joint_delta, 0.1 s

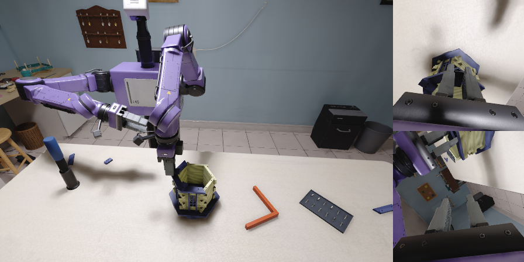R joints 100 45 85 119 130 29 57, 416 76 243, 0 94 -35, -31 -33 -89, 33. L joints 149 -11 -1 92 31 -68 107, 540 196 154, 0 0 -100, -100 0 0, 20. Torso joints 630. Base. Camera 993 315 620, -83 -6 -56, -7 100 1

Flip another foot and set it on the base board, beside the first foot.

L498500498501500503502480
